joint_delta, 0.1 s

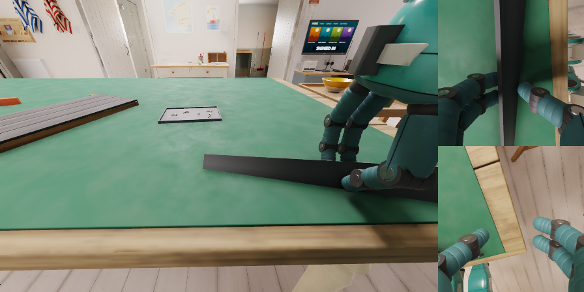R joints 145 114 -108 121 105 -91 138, 396 -401 162, 0 0 -100, -23 -97 0, 49, tips 0 -33 146, 12 32 147, -12 32 147. L joints 124 12 -85 102 -91 79 -77, 308 -153 23, 4 -1 -100, -97 22 -4, 16, tips 0 16 144, 12 -17 146, -12 -17 146. Torso joints 358. Base. Camera 181 -1 140, 84 -1 -54, -1 -100 0

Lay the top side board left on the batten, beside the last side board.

R500500500500500500500501t500500500i500500500m500500500 L501500501500501501500499t500500500i500501500m500500500 B500500500
